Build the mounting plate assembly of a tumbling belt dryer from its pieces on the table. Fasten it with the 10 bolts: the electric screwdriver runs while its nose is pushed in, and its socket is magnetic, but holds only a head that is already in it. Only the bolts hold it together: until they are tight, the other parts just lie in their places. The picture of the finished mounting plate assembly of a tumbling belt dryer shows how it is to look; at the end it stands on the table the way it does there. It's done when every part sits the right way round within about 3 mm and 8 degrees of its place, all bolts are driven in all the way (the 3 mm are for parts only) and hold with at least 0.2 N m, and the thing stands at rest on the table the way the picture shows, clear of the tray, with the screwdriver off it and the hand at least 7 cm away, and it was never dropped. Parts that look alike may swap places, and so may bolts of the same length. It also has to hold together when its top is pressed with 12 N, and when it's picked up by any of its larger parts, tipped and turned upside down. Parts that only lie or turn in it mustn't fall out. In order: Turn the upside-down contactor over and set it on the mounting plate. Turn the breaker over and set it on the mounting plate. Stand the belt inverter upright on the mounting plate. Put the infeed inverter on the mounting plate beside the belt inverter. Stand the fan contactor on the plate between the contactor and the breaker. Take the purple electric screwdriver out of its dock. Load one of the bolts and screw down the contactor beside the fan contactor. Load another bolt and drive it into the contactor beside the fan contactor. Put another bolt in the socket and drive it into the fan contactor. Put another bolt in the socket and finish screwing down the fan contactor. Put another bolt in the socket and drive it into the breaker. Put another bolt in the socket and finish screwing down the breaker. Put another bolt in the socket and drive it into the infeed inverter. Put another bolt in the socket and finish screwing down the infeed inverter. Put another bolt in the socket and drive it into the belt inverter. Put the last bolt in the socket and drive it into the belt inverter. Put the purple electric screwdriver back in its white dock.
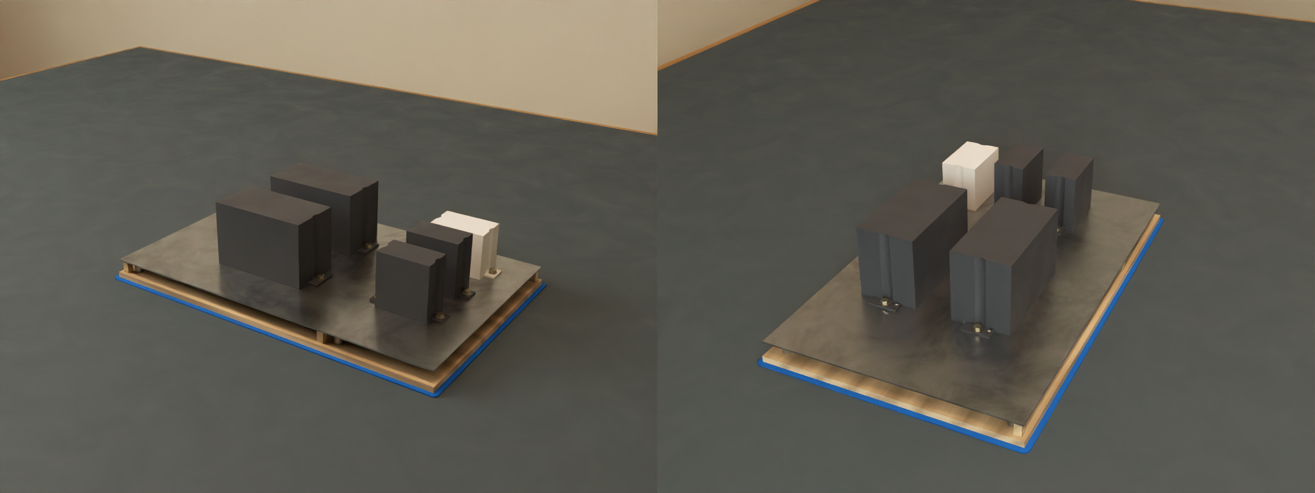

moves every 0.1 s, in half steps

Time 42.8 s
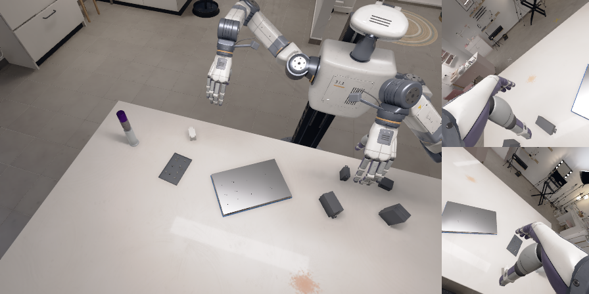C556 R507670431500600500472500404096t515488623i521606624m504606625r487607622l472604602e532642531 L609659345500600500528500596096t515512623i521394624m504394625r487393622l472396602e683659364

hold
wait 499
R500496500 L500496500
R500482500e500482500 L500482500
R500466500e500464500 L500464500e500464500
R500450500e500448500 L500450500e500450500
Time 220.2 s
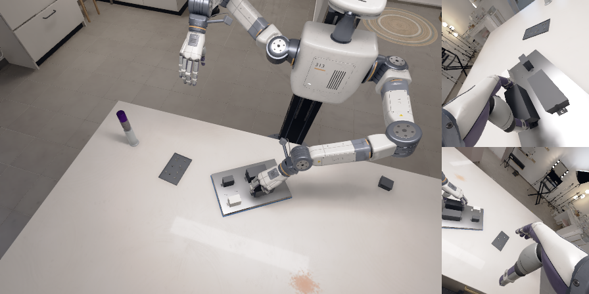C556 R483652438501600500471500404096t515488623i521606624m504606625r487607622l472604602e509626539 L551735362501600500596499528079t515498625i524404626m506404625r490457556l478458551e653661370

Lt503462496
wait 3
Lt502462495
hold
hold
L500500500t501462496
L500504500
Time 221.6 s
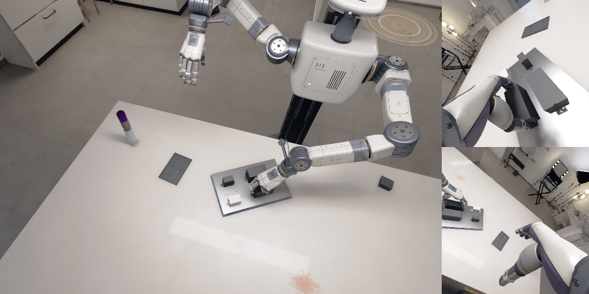C556 R483652438501600500471500404096t515488623i521606624m504606625r487607622l472604602e509626539 L552738362502600499596498528079t515498625i524404626m506404625r490457556l478458551e653662371

L502504502
L502504500
hold
hold
hold
hold
Lm500519499
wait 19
Lt501467497i499515501m499517499
Lt500485500i500507501m500508500
L500504500t500501500i500499500m500499500
Lt500503500i500498500m500498500
Lt500504500i500496500m500496500
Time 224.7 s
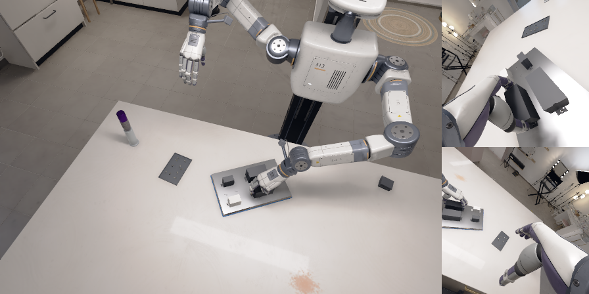C556 R483652439500600500471500404096t515488623i521606624m504606625r487607622l472604602e509626539 L552738362502600499596499528083t515501624i524402626m506403625r490457556l478458551e653663371

Lt500510499i500493499m500490500r500501502l500501501
Lt500510499i500493499m500492500r500502506l500502505
Lm500496500r500501505l500501503
Lt500502500i500499500m500501500l501501505
Li500501500m500501500r500502503l501501504
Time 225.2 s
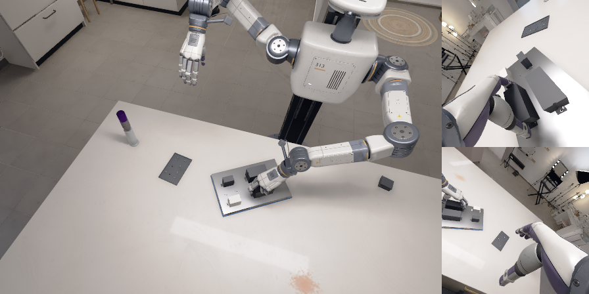C556 R483652438500600500471500404096t515488623i521606624m504606625r487607622l472604602e509626539 L552738362502600499596499528096t515512623i524394624m506394625r490459561l478460555e653663371

Lr500502504
hold
Lr500500502l500500501
L500496500r500499501
L500488500r500499501
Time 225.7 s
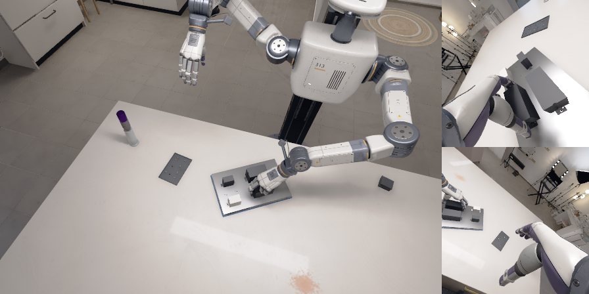C556 R483652438501600500471500404096t515488623i521606624m504606625r487607622l472604602e509626539 L552738362502600499596499528096t515511623i524395624m506395625r490460566l479461559e653663371

L500472500
L500458500
L500442500
L502430498e510458498
L500424498
